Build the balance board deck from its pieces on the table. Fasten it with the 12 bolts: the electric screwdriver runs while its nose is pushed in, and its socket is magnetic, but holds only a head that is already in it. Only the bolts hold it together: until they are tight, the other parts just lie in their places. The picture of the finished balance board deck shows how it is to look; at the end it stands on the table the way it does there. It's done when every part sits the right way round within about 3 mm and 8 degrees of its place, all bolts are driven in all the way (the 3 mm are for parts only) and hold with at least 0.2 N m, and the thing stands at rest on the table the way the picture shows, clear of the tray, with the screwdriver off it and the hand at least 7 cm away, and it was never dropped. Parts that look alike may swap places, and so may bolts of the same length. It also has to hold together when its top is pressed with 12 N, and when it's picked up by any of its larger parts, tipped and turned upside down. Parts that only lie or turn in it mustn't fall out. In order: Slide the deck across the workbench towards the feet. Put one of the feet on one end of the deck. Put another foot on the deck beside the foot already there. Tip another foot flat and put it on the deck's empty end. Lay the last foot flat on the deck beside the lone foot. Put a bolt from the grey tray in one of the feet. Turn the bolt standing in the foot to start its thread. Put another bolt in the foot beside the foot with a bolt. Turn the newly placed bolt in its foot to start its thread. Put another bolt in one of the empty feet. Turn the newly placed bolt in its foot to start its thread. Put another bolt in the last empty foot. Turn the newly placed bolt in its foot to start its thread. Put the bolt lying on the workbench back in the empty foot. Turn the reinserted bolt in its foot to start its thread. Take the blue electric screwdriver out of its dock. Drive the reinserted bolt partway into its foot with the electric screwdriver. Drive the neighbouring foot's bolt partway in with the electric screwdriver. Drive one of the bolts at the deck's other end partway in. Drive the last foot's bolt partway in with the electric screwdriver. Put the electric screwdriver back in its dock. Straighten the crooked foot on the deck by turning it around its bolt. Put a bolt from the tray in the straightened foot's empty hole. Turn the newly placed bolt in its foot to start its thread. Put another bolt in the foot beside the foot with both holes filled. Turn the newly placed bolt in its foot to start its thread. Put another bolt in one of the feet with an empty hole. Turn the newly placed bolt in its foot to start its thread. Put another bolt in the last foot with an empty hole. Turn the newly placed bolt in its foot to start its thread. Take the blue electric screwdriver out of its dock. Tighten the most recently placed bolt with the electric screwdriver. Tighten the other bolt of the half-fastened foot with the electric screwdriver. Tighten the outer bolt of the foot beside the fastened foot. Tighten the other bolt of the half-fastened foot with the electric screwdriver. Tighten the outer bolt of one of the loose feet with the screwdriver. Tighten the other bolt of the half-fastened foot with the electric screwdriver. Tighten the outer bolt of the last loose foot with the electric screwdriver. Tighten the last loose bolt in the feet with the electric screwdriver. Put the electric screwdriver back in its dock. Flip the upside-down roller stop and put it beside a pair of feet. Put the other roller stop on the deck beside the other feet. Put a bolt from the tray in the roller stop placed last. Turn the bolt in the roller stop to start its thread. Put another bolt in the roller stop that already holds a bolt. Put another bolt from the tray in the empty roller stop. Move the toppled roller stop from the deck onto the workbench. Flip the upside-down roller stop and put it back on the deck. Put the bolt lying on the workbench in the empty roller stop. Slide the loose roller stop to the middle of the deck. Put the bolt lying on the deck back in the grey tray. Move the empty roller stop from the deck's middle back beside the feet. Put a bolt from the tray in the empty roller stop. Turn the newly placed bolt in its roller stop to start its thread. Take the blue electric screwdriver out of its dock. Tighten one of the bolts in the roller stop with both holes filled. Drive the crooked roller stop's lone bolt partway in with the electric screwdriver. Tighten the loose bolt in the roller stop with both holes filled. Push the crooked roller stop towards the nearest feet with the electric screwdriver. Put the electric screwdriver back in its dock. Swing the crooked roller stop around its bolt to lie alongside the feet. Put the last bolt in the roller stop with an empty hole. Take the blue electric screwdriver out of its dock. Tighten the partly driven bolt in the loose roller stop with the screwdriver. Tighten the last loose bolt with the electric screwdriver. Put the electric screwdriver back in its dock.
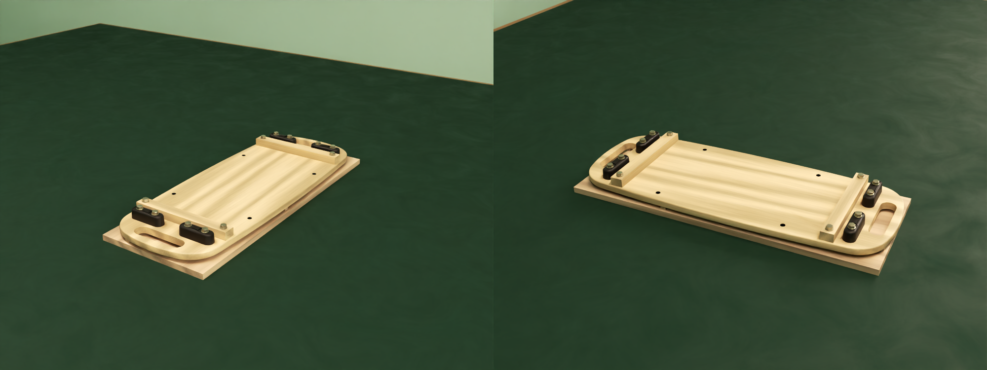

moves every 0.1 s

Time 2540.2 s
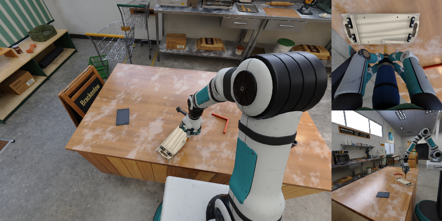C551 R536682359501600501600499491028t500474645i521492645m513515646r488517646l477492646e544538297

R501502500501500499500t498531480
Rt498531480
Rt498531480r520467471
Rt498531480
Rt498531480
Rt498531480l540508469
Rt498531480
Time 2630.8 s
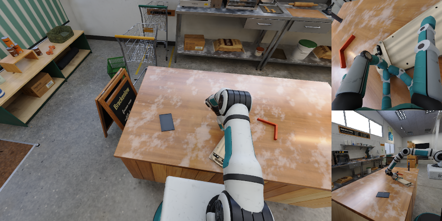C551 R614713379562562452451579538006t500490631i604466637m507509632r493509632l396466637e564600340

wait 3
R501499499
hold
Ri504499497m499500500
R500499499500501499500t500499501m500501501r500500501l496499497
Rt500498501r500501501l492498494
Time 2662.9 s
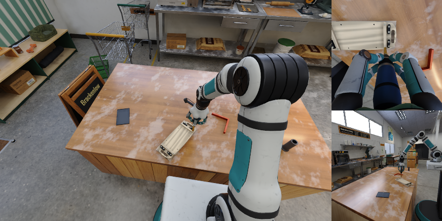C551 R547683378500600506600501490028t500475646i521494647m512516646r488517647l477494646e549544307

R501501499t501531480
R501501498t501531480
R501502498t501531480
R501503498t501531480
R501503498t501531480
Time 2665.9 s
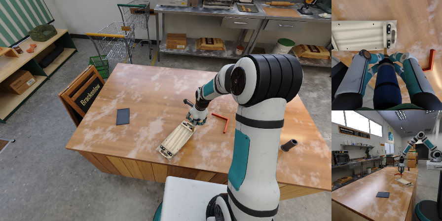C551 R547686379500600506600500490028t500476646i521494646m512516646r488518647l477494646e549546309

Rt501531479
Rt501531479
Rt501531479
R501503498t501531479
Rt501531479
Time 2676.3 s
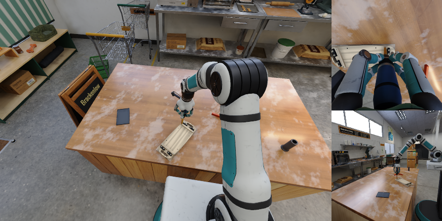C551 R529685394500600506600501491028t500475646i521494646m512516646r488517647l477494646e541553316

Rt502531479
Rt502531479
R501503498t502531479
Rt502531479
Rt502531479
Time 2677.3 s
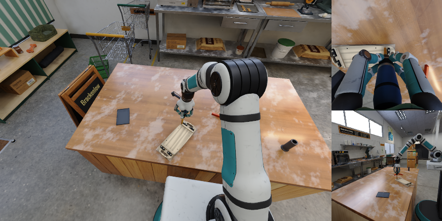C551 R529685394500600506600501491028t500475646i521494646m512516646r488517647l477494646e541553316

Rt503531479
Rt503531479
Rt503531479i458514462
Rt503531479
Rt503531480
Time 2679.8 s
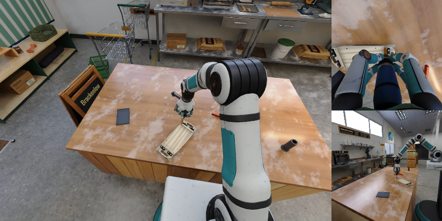C551 R530686394500600506600501491028t500475646i521495646m511517647r487517647l477493646e541554317

Rt503531480
Rt503531480
Rt503531480
Rt503531480
Rt503531480
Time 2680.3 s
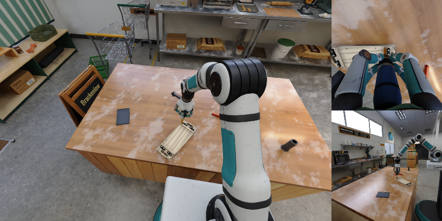C551 R530686394500600506600501491028t500475646i521495646m511517647r488517647l477494646e541554317

Rt503531480
Rt503531480
Rt503531480
Rt503531480
Rt503531479
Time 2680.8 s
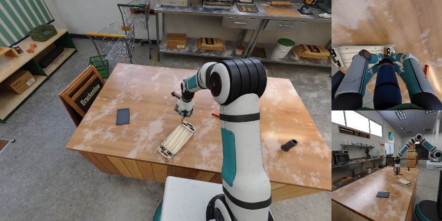C551 R530686394500600506600501491028t500475646i521495646m511517647r488517647l477494646e541554317

Rt503531479
Rt503531480
Rt503531480l540510468
Rt503531480m478470474
Rt503531479
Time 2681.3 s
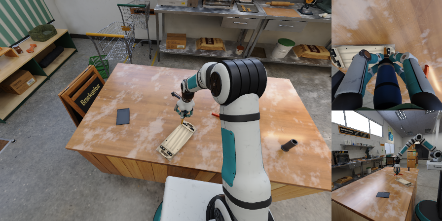C551 R530686394500600506600501491028t500476646i521495646m511517647r488517647l477494646e541554317

Rt503531479
Rt503531479i458513461
Rt503531479
Rt503531479
Rt503531480
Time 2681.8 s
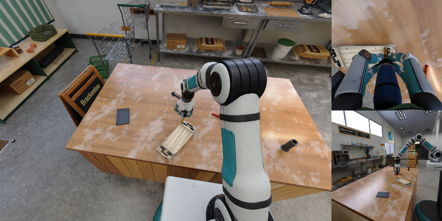C551 R530686394500600506600501491028t500476646i521494646m512516647r488517647l477494646e541554317

Rt503531479
Rt503531479
Rt503531479
Rt503531479
Rt503531479
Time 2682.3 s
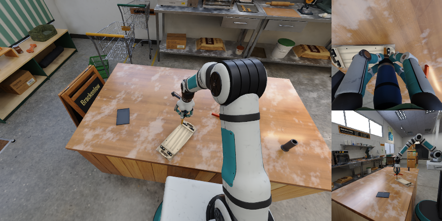C551 R530686394500600506600501491028t500476646i521494646m512516647r488517647l477494646e541554317

Rt503531479
Rt503531479l540509468
Rt503531479
Rt503531479
Rt503531479
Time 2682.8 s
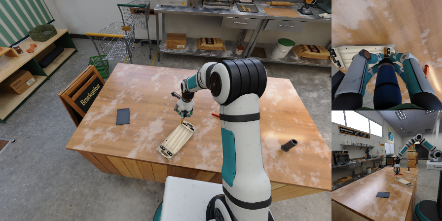C551 R530686394500600506600501491028t500476646i521494646m512516647r488517647l477494646e541554317

Rt503531479
Rt503531479
Rt503531479
Rt503531479
Rt503531479
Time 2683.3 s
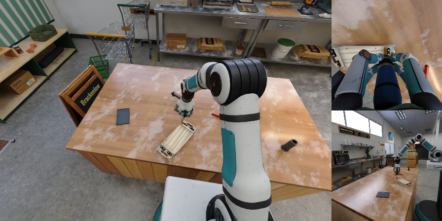C551 R530686394500600506600501491028t500476646i521494646m512516647r488517647l477494646e541554317

Rt503531479
Rt503531479
Rt503531479
Rt503531479
Rt503531479
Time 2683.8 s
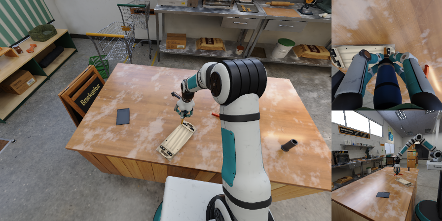C551 R530686394500600506600501491028t500476646i521494646m512516647r488517647l477494646e541554317

Rt503531479
Rt503531480
Rt503531480l540509469
Rt503531479
R501501498t503531479
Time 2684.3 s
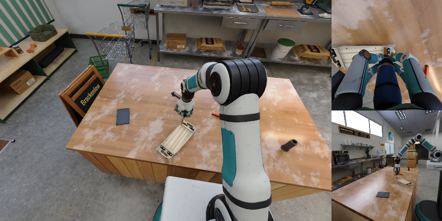C551 R530686394500600506600501491028t500476646i521494646m512516647r488517647l477494646e541554317

R501498498t503531479
R495497494503500496500t503531479r523464465
R487499489507500489500t503531479
R481500486509500485500t503531479i458513462
R480502486510500484500t503531479
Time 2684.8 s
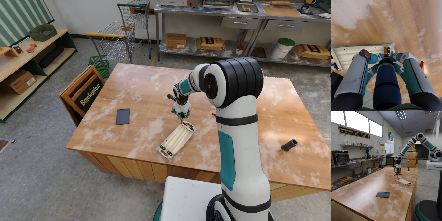C551 R526685391510599512599491491028t500476646i521494646m512516647r488518647l477494646e535551313

R481503486510500484500t503531479m477470473
R481505486510500484500t503531480
R485503489508500487500t503531479
R490498493506500492500t503531479
R496490496503500496500t503531479i457513459
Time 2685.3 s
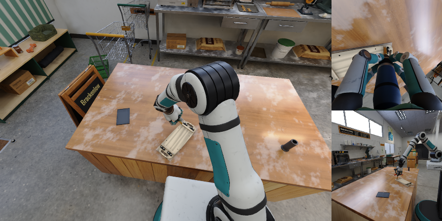C551 R518687386536589529593466487028t500475646i521494646m512516647r488517647l477494646e524552310

R500484498t503531479
R501485499t503531480i457513460
Rt503531479i457513461
Rt503531479
Rt503531480
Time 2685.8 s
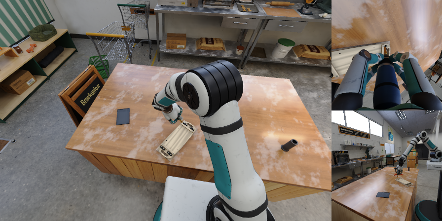C551 R517683386538588530593465487028t500475646i521494646m511516647r487517647l476494646e524550307

Rt503531479
Rt503531479
Rt503531479
Rt503531479
Rt503531479
Rt503531479
Rt503531479m478470473
Rt503531479
Rt503531479i457512461
Rt503531479
Rt503531479
Rt503531479
Rt503531479
Rt503531479
Rt503531479
Rt503531479
Rt503531479
Rt503531479r524465465
Rt503531479
Rt503531480i458512462
Rt503531479
Rt503531479
Rt503531479
Rt503531480i458513462
Rt503531480
Rt503531479
Rt503531479
Rt503531479
Rt503531479
Rt503531479
Rt503531479
Rt503531479
Rt503531480
Rt503531480
Rt503531479
Rt503531479
Rt503531480
Rt503531480
Rt503531480
Rt503531480
Rt503531480
Rt503531480
Rt503531480
Rt503531480
Rt503531480
Rt503531480
Rt503531480
Rt503531480
Rt503531479r523465465
Rt503531479
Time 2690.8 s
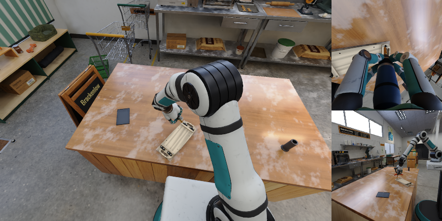C551 R517683386538588530593465487028t500475646i521494646m512516647r488517647l476494646e524550307

R504495497498500504500t503531480
R509491493494500510500t503531480
R514488491491500515500t503531479
R514488490490500516500t503531479
R513488490490500516500t503531479i457513461
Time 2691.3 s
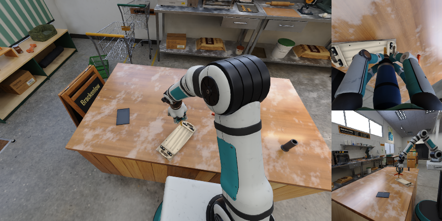C551 R522679382518597518598483490028t500475646i521494646m512516647r488517647l477494646e532545304

R513488490490500516500t503531479
R510489485491500514500t503531479
R503493476494500511500t503531480i458512462
R496498468497500506500t503531480
R491501462t503531479
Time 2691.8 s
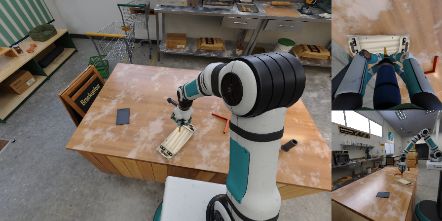C551 R523677370500600507600501491028t500476646i521494646m512516647r488517647l477494646e540540299

R488502459499501501500t503531479i457513461
R487502458t503531479
R488501458t503531480
R488501458t503531479i458512462
R489501459t503531479
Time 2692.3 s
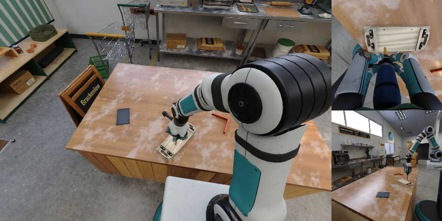C551 R516678348499600507600501490028t500476646i521494646m512516647r488517647l477494646e539535288

R489502461t503531480
R492504472t503531479
R496508487t503531479
R499508497t503531479
Rt503531479
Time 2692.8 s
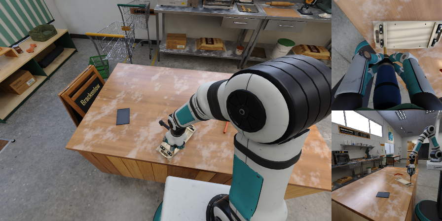C551 R513682339499600506600501490028t500476646i521494646m512516647r488517647l477494646e537534285

Rt503531479
Rt503531479
Rt503531480
Rt503531480
Rt503531479
Rt503531479
Rt503531479
Rt503531480
Rt503531480
Rt503531480
Rt503531480l540508469
R502499499t503531479
R502501500t503531479
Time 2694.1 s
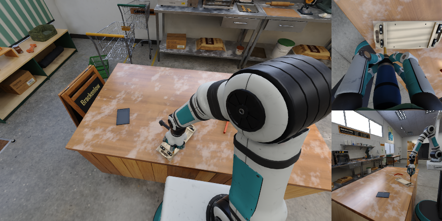C551 R513682339499600506600501490028t500475646i521494646m512516647r488517647l477494646e537534285

R502502500500500499500t503531479
R502502500t503531480
R501502499t503531480
R500501499t503531479
R500501499t503531479
